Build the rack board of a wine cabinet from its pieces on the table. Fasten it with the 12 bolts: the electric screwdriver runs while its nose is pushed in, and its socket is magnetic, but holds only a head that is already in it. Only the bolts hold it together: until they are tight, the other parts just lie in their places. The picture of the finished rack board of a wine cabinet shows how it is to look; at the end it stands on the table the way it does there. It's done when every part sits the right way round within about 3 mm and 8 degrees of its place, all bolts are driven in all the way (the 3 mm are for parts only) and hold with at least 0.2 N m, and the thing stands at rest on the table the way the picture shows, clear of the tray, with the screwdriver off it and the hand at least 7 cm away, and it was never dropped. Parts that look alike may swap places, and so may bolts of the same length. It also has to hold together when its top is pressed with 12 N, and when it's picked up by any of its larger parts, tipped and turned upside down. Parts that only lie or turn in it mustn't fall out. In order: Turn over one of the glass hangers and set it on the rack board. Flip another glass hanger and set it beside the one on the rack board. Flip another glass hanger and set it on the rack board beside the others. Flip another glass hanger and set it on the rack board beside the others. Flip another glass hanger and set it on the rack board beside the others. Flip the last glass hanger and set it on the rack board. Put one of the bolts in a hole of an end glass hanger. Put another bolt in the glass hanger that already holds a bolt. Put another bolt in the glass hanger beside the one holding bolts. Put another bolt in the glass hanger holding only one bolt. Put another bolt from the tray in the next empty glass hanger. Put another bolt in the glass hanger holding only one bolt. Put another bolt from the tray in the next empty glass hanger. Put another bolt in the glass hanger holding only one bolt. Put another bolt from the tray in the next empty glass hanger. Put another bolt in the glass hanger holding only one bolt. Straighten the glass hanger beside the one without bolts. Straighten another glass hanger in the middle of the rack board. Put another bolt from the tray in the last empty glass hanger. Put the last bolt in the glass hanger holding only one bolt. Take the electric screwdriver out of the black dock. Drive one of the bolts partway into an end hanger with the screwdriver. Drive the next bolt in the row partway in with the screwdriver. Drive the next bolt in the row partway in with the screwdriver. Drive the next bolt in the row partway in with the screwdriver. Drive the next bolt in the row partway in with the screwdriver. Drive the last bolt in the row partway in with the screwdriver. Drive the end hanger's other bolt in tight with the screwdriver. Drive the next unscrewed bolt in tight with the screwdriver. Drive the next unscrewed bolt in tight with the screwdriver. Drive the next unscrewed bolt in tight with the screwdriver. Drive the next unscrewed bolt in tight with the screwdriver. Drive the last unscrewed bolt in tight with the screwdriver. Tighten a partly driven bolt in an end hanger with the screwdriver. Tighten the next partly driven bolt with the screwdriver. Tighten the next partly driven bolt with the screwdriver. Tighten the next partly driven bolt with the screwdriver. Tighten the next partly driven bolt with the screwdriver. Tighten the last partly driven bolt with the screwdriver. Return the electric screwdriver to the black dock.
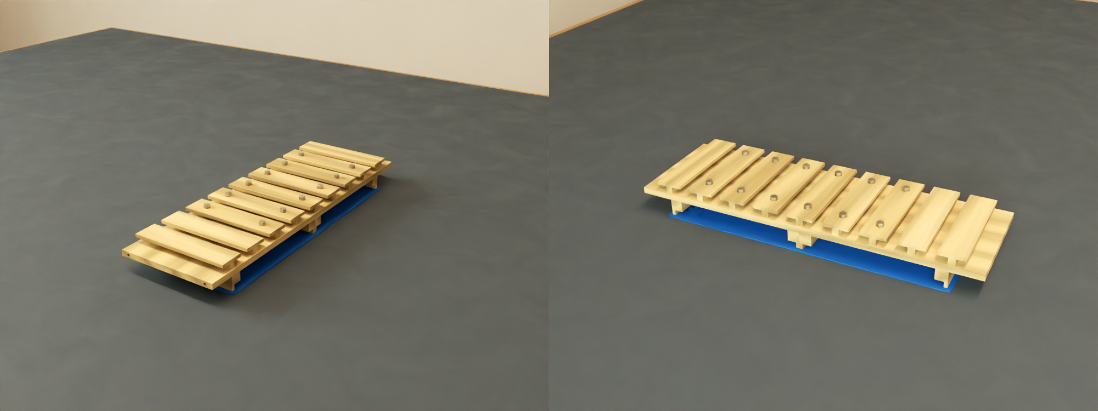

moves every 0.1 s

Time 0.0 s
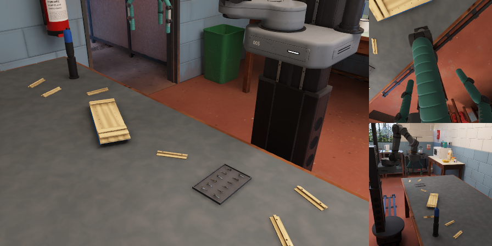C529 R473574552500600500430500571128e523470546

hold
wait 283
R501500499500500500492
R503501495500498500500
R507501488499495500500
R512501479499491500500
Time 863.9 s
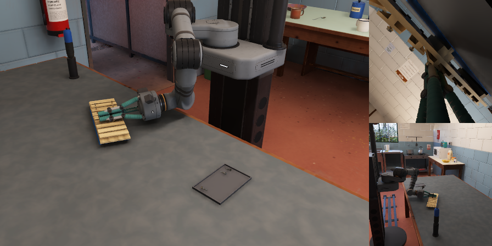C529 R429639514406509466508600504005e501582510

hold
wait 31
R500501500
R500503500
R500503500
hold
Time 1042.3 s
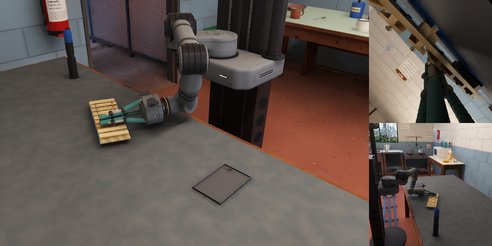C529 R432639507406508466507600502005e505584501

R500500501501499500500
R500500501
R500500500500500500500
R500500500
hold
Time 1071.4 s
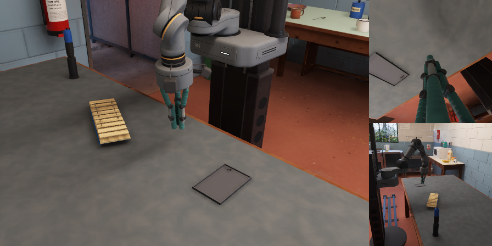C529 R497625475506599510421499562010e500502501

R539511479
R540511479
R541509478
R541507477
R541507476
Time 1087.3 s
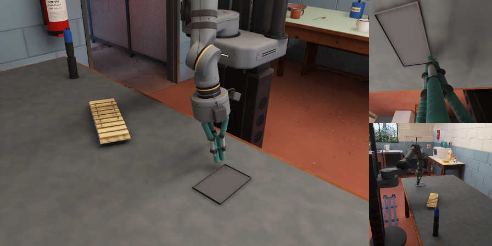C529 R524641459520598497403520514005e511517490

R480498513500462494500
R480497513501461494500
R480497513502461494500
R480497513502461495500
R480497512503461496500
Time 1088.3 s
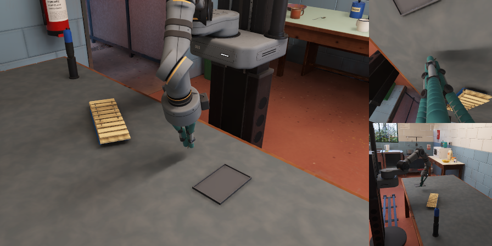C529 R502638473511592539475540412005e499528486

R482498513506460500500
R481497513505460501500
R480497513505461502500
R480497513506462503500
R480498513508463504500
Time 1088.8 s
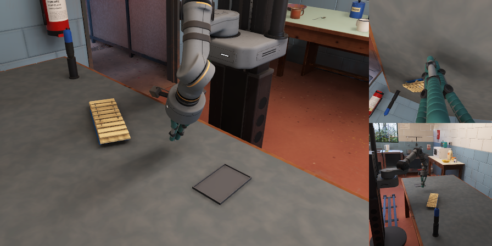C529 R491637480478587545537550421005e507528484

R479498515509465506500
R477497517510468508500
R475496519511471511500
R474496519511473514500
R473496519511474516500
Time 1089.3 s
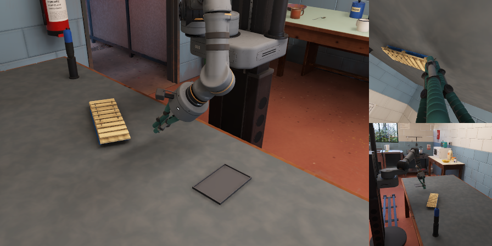C529 R477635489440570538559571461005e517528485

R473496520509475517500
R473498521507476518500
R472499522506476518500
R471498522505475519500
R471497522503475519500
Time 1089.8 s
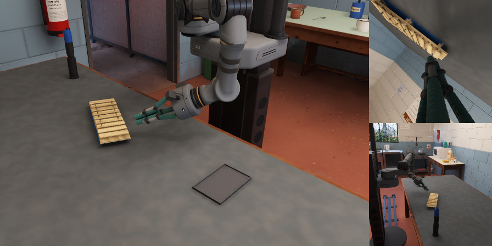C529 R462633500409541510541591495005e530542487

R470496523501475519500e521552522
R471496522499476518500
R473498521498478516500
R477502518498481514500
R482509514498486510500
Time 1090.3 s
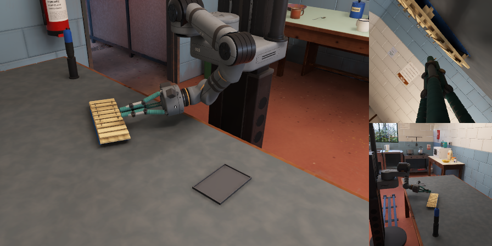C529 R448633510405512471511599503005e538575500

R488513509498491506500e494541520
R495514504499496503500
R499513502
R501510500
R500505500
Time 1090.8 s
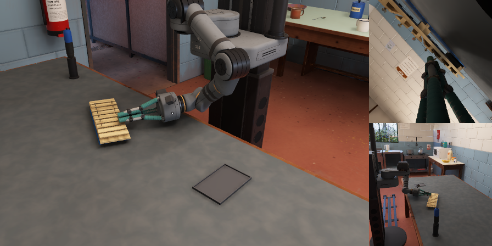C529 R446639512406507466507600502005e536589506

hold
hold
hold
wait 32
R501500501501500500500
R501500502502500499500
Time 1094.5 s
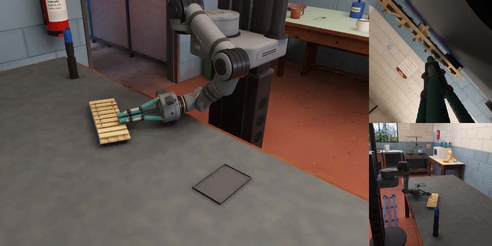C529 R446640512406508466508600503005e536589506

hold
hold
hold
hold
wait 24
R501500499500500501500
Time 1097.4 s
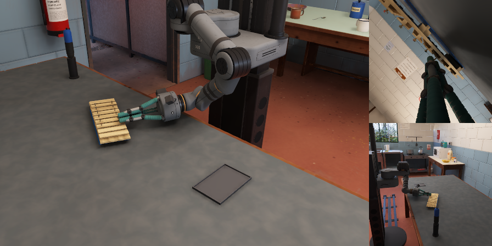C529 R446639512406509466508600504005e537588506

hold
hold
hold
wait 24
R500500501
hold
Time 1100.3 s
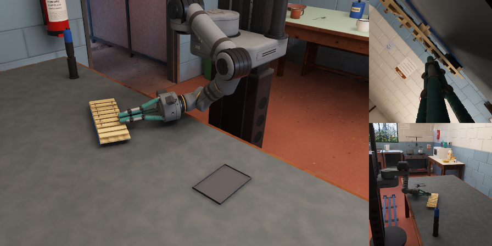C529 R447639512406508466507600504005e537588506

hold
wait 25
R500502500
R500503500
R500503500
hold
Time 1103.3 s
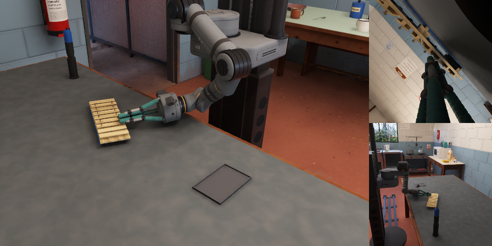C529 R447640513406508466507600504005e537589507

hold
hold
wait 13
R500499500
hold
hold
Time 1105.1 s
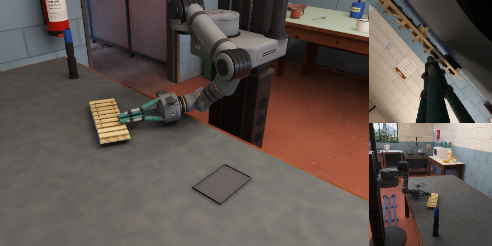C529 R447640513406508466507600504005e537589507

hold
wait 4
R500500500500500500514
R500500500500500500503
hold
hold
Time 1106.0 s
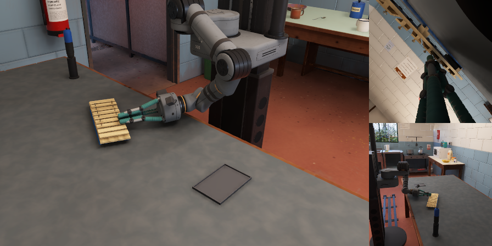C529 R447640513406508466507600504009e537589507

hold
hold
hold
hold
hold
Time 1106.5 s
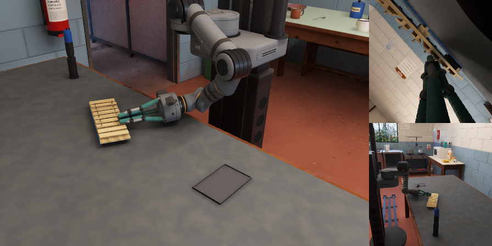C529 R447640513406508466507600504009e537589507

hold
hold
hold
hold
hold
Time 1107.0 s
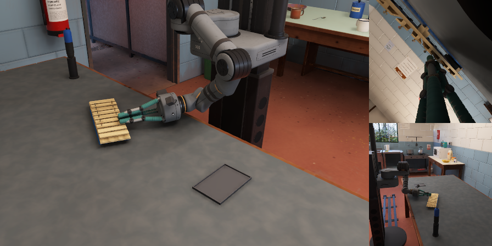C529 R447640513406508466507600504009e537589507

hold
R500500500
R500499500
hold
hold
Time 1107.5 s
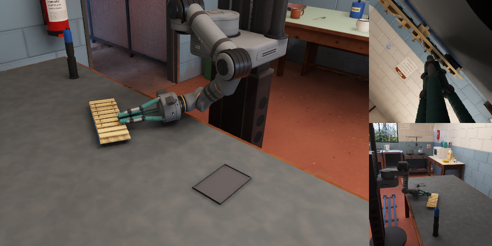C529 R447640512406508466508600504009e537589507

hold
hold
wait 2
R500500500500500500503
hold
hold
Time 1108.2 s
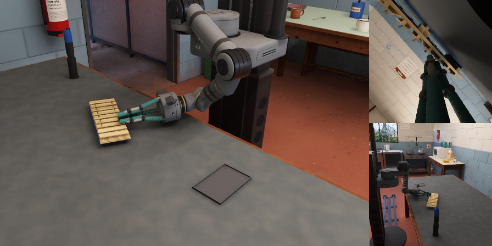C529 R447640513406508466507600504012e537589507

hold
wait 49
R500499500
R500497500
R499493500500501500500
R499488502500502499540
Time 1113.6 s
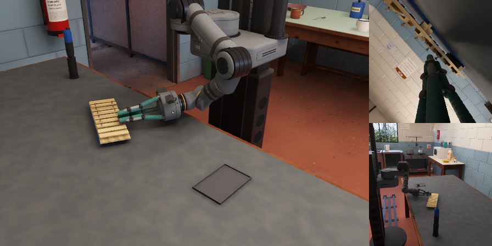C529 R446638513406509467508600504012e537588506

R497485506500507498540
R494482511501512496540
R490481516501519493540
R488481520501526491540
R487482523501530490534
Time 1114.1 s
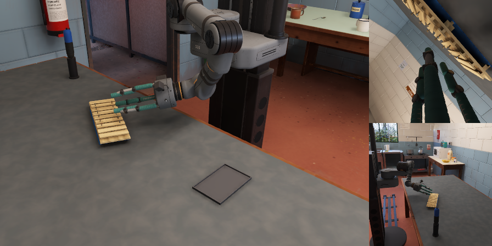C529 R442628520402521499521598501050e527565495

R486482525499531489500
R484482527497532489500
R482482527496532489500
R482482526495532490500
R482483526494532491500
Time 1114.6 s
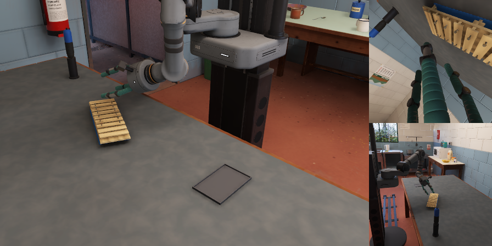C529 R433618535425542551535591477071e492531495

R481484527493532491500
R480483527492532492500
R481482527491531494500
R482481527490531495500
R482481528489531496500
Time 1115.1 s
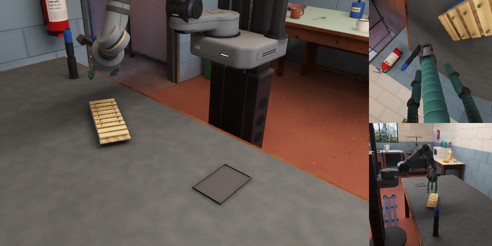C529 R423609549471561574523579443071e465514516

R482482530489532497500
R482483530489532498500
R484483529489531500500
R484483529489531502500
R483483530489532503500
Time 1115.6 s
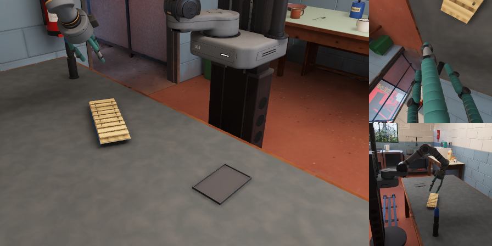C529 R415599565514577562483563425071e449511540

R482484530489532504500
R482485530489532505500
R484485530490532506500
R485484531492531507500
R485483531493532509500
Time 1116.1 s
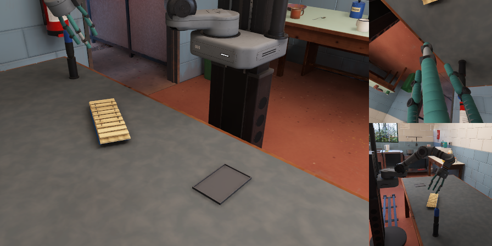C529 R405590581533589530435545439071e439514564

R484483530493532510500
R483482530494532510500
R484483529495532510500
R484484528497532511500
R484484527498532512500
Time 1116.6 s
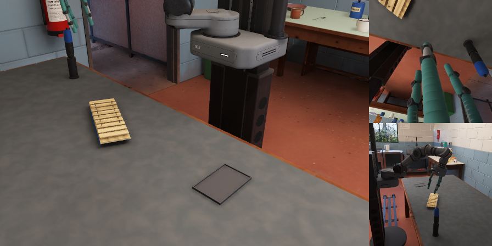C529 R397581596524597503404524486071e437515585

R484484528500532513500
R484484529501531512500
R486486527502529511500
R488487524503526510500
R492489517503520508500
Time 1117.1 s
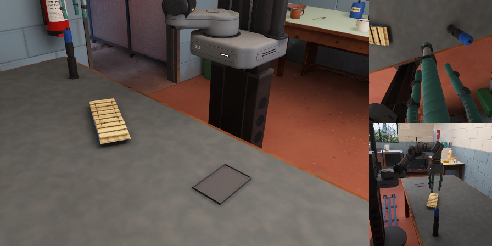C529 R390573610504600498408504539071e441512594

R494492511502513505500
R496496507501507503500
R498499504
hold
hold
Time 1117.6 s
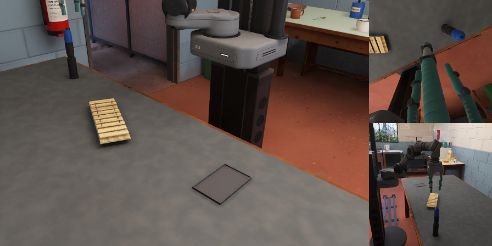C529 R388572613500600499412500547071e443511595

hold
hold
B500498500
B500489500
B500474500
B500460500
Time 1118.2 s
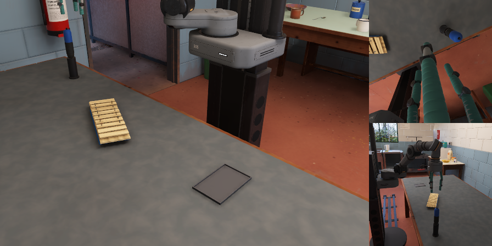C529 R386571615499600500412499547071e439511598

B501454500
B501457499
B500470499
hold
R503498498501500500500
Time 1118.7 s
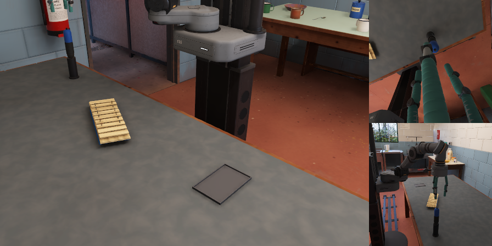C529 R371572630500600499412501547071e426511612

hold
hold
hold
hold
hold
